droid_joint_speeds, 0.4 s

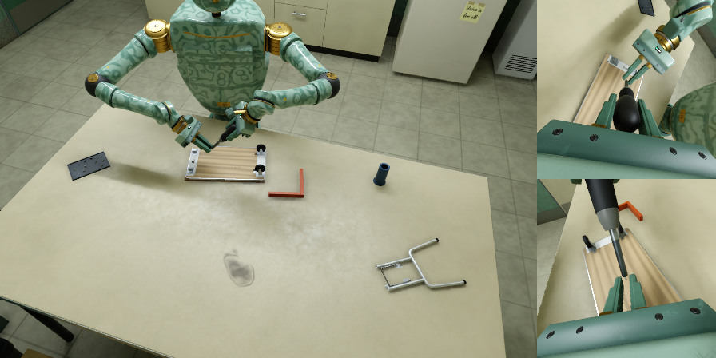R joints 84 45 -91 118 -118 39 -11, 474 -19 854, 20 74 -64, 97 -26 0, 12. L joints 92 40 -72 99 139 -90 8, 499 74 962, -16 -60 -78, -94 -15 31, 34. Torso joints 231. Base. Camera 1477 246 1854, -65 -2 -76, -4 100 1

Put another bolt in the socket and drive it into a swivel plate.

[0.01, 0.03, 0.00, 0.03, 0.02, 0.01, -0.01, 0.89, 0.06, 0.02, 0.00, -0.02, 0.07, -0.07, 0.03, 0.78, 0.000, 0.000, 0.000, 0.000]
